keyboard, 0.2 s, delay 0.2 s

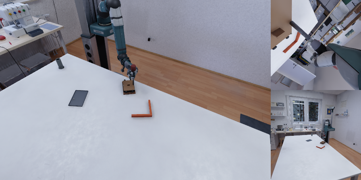R -25 627 740, -23 3 -97, 97 -8 -23, 0, tips 35 65 102, 20 40 65, 5 40 64. Base. Camera 780, 1 71 70, 100 -2 0

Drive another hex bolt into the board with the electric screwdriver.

-
